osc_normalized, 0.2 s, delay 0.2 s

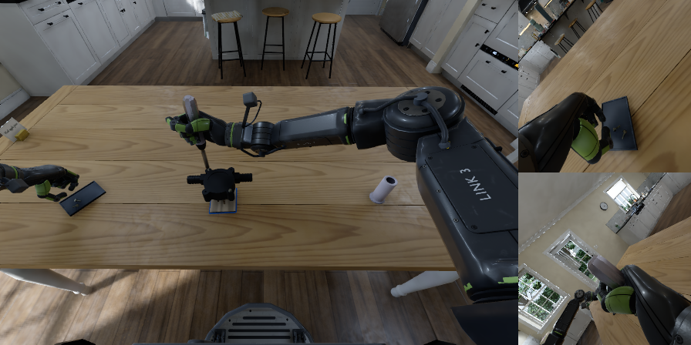R 473 211 280, -50 86 0, 86 50 5, 0, tips 35 65 102, 20 40 66, 5 39 67, -9 34 62, -22 32 59. L 470 596 42, -5 2 -100, -96 27 5, 2, tips 18 -34 106, 18 -60 108, 6 -44 74, -9 -40 66, -21 -39 59. Base. Head 0 50. Camera 100 3 588, 64 0 -77, 0 -100 0

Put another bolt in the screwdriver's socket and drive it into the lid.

[0.000, 0.000, -0.006, 0.000, 0.000, 0.000, 1.00, 0.000, 0.000, 0.000, 0.000, 0.000, 0.000, 0.000, 0.000, 0.000, 0.000, 0.000, 0.000, 0.000, 0.000, 0.000, 0.000, 0.000, 0.000, 0.000, 0.000, 0.000, 0.95, 0.000, 0.000, 0.000, 0.000, 0.000, 0.000, 0.000, 0.000, 0.000, 0.000, 0.000, 0.000, 0.000, 0.000, 0.000, 0.000, 0.000, 0.000, 0.000, 0.000]
